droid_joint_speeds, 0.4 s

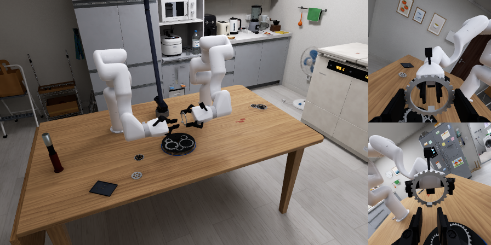R joints 21 18 -16 140 97 93 -127, 432 -53 178, 0 100 0, 87 0 -50, 27. L joints 17 15 -7 136 100 86 -125, 451 13 209, 0 -100 0, -90 0 44, 82. Camera 1560 -420 902, -80 30 -52, 37 93 -3

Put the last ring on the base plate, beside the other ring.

[0.07, 0.03, 0.09, -0.03, 0.13, -0.05, 0.00, 0.70, 0.00, 0.00, 0.00, 0.00, 0.00, 0.00, 0.00, 0.16]
